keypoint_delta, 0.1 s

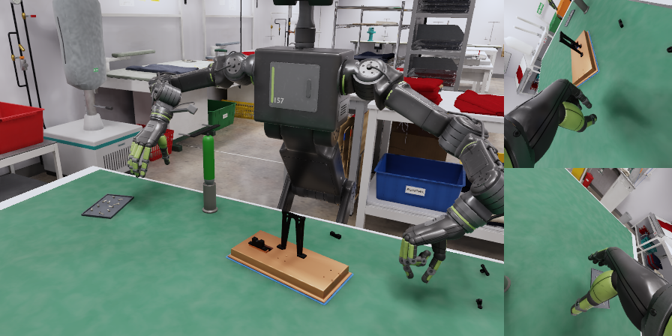R -286 425 1113, 0 100 0, -46 0 -89, 96, tips 15 -12 123, 21 106 124, 4 106 125, -13 107 122, -28 104 102. L 348 492 688, -9 97 -22, 91 -1 -41, 6, tips 15 -32 125, 16 -61 125, 6 -44 74, -10 -40 66, -21 -39 60. Base. Camera 562, 0 36 93, 100 -1 0

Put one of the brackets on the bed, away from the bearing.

R500500500r500500500 L551503499500498493499497491t500500500i500499500m501500500r500500500l500500500 B500500500
